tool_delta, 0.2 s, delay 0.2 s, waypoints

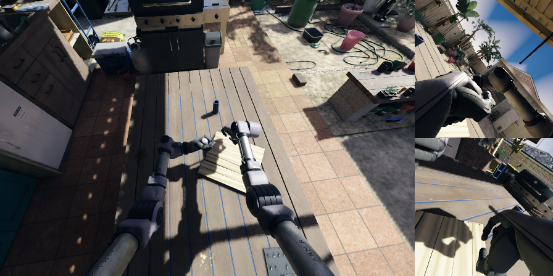R 125 768 448, -1 100 0, -61 0 79, 5, tips 15 32 108, 22 61 110, 5 44 74, -11 40 66, -27 38 59. L 38 628 304, 84 -12 -53, -52 8 -85, 0, tips 36 -60 104, 21 -35 71, 5 -34 70, -10 -30 65, -26 -31 58. Base. Head 0 60. Camera 1590, 0 87 50, 100 0 0

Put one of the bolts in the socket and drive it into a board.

R500500500500501500499t500500500i500500500m500500499r500500500l500500499 L500500499499500499500t499497498i501491484m500491487r499487489l498491490 B500500500
